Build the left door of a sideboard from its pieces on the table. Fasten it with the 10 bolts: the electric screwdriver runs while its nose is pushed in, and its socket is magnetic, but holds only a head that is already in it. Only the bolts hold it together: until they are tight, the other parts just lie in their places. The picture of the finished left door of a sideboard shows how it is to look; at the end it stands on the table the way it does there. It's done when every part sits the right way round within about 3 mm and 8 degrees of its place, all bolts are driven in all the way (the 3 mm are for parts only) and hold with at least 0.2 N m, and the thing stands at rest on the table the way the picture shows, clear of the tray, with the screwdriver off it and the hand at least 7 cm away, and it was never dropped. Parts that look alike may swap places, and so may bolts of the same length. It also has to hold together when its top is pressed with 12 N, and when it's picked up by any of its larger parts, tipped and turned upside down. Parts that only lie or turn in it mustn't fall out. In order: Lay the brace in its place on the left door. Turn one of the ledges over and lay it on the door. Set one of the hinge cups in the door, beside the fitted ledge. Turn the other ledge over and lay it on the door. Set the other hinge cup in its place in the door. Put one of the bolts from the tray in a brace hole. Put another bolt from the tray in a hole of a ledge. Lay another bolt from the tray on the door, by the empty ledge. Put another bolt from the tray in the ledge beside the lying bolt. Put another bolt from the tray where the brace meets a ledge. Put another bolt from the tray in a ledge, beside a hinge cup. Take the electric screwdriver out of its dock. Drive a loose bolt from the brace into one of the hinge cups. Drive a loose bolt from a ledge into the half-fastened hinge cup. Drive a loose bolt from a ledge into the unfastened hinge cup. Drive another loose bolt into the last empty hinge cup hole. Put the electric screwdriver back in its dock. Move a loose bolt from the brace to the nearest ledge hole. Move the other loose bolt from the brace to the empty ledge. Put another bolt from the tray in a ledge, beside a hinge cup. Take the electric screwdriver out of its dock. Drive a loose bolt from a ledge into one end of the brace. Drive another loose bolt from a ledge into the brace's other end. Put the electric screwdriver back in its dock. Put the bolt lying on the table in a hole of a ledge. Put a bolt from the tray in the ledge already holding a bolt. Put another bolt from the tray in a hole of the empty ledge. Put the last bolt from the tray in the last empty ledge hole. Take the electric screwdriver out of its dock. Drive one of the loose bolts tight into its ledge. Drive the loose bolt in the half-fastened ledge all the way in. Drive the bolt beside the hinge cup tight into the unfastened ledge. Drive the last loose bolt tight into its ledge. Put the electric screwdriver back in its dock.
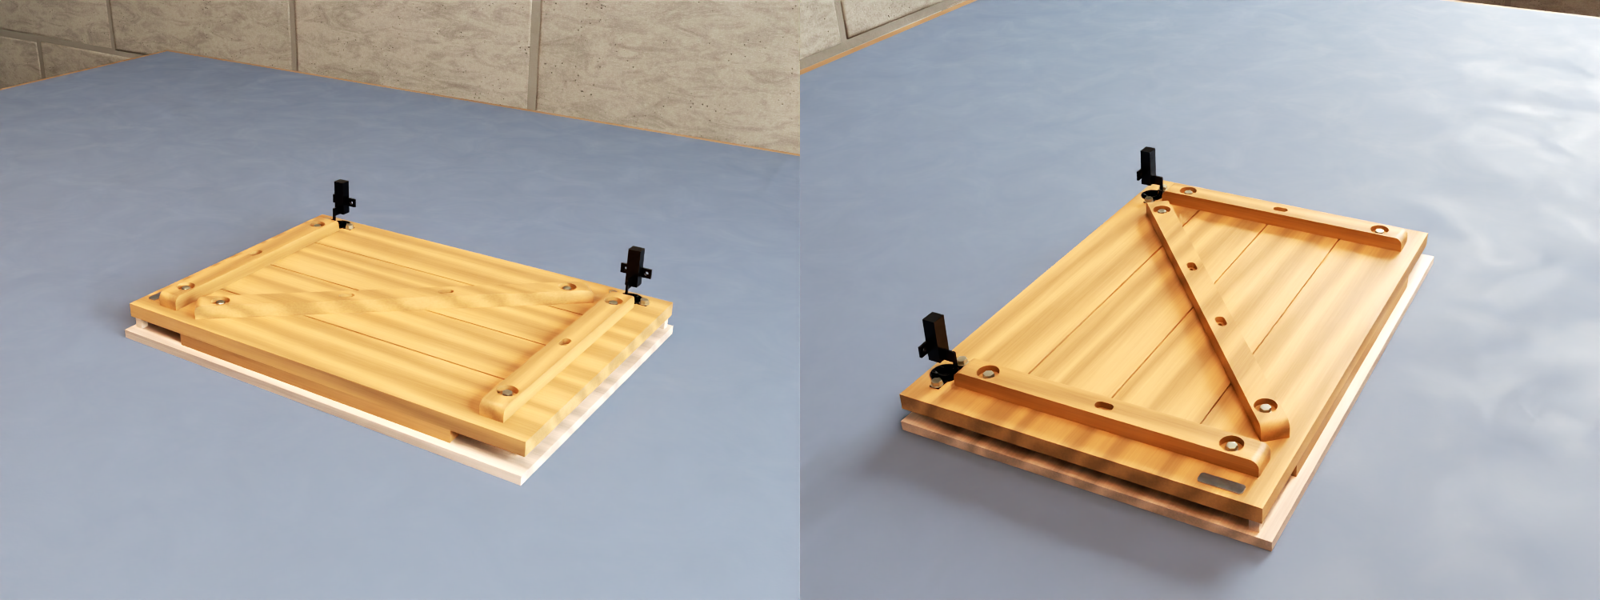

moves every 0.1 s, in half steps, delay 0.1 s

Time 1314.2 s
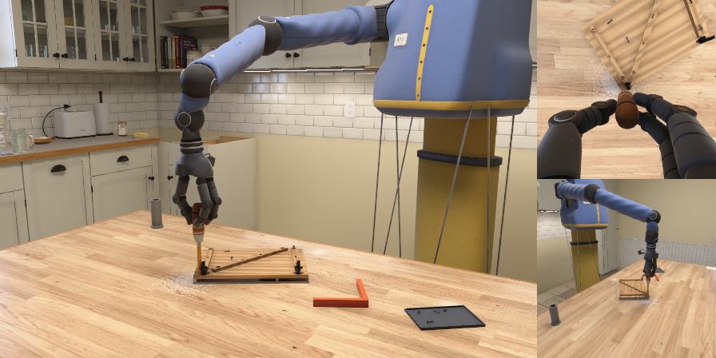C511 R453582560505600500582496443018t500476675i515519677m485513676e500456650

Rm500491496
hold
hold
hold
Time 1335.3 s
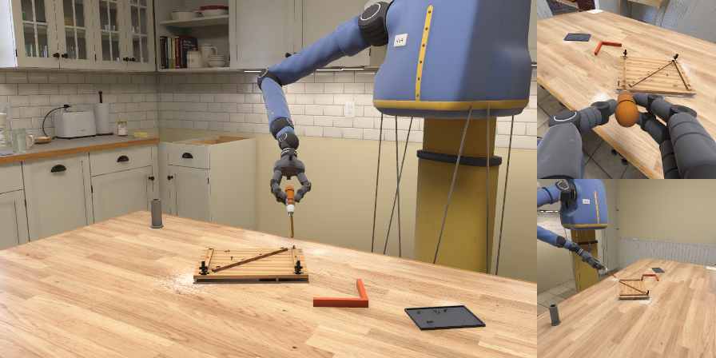C511 R519588647498561421400497501018t500475675i515518677m485513676e505490814

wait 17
Rm500492497
hold
hold
hold
hold
hold
hold
hold
hold
hold
hold
hold
hold
hold
hold
R502500494498502499500
R505504481497504495500
R505508473498504493500
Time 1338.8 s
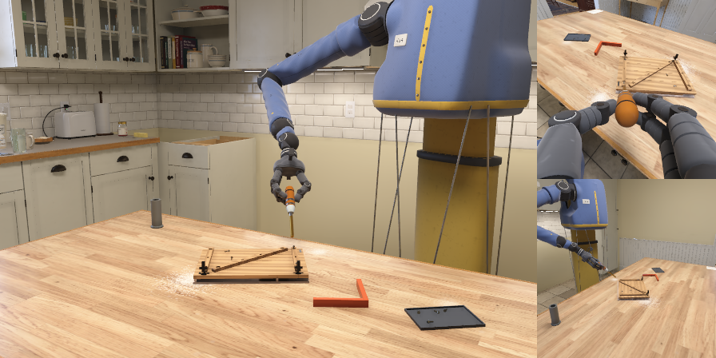C511 R519588646498560420400498501018t500475675i515518677m485513676e505490813

R501512470498504493500
R500512474498504493500
hold
hold
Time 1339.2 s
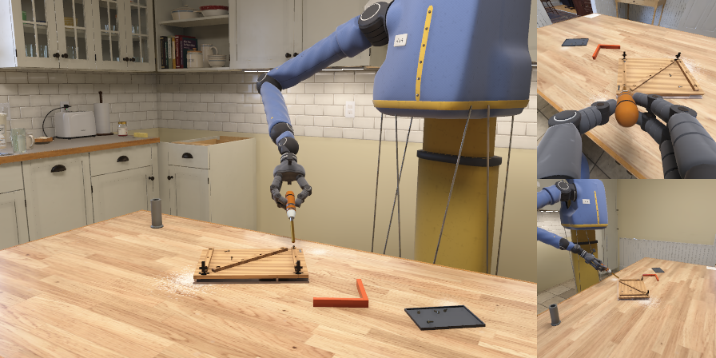C511 R519591640499559419400504504018t500475675i515518677m485513676e504495808

hold
R503498500
hold
hold
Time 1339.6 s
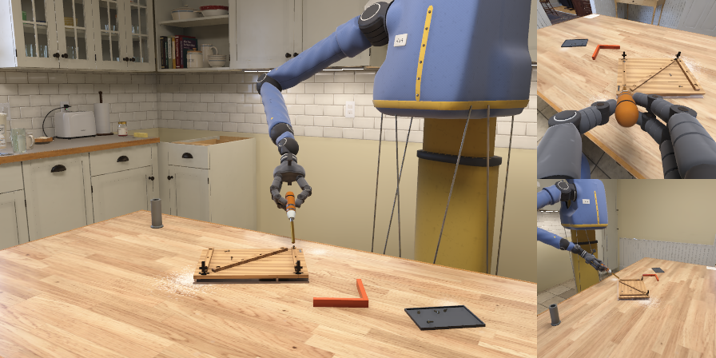C511 R519592640499559419400504504018t500475675i515518677m485513676e504495808

hold
hold
hold
hold
R503496500
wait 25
R503498497
R504498493
R505500491
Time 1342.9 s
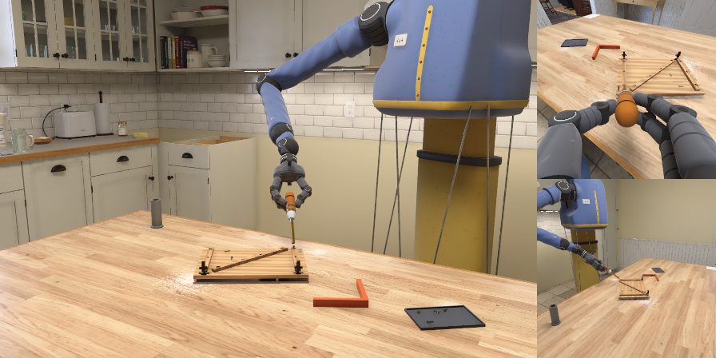C511 R519592640499559419400504504018t500475675i515518677m485513676e504495808

R504500493i500477490
R502500494
R502498494
R503498497
